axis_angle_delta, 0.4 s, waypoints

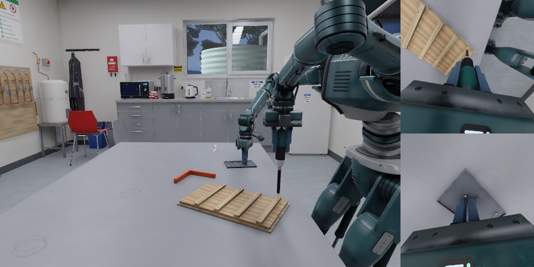R 396 -310 16, 1 0 -100, 39 92 1, 6. L 328 120 196, 0 -1 -100, -100 1 0, 30. Base. Camera 529 948 404, 7 -98 -19, -100 -7 -1

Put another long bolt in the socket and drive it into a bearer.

right position: 0.0 0.0 -0.3; gripper: 0.0
left position: 0.1 0.1 0.0; gripper: 0.0
base: 0.0 0.0 0.0
